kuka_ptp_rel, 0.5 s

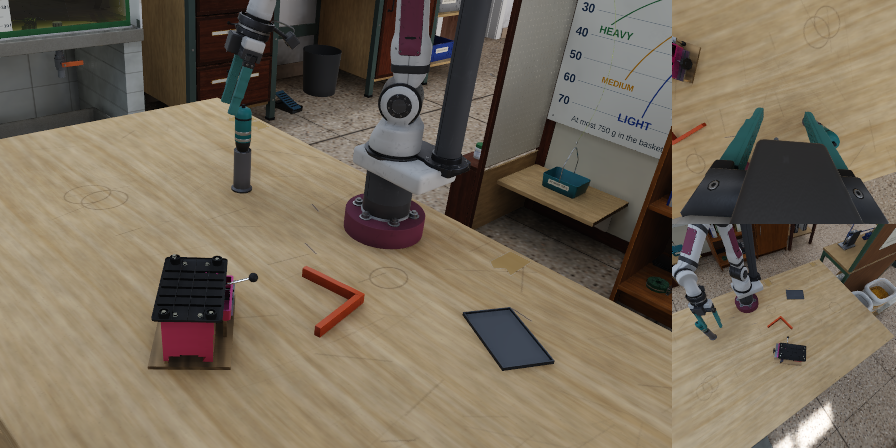R joints 54 -3 123 -2 53 -51, 226 -248 244, 27 -11 -96, -42 -91 -1, 60. Camera 973 785 699, -63 -60 -49, -72 68 9

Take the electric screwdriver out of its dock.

PTP_REL {A1 16.77, A2 5.74, A3 -4.95, A4 2.50, A5 4.80, A6 -23.61}
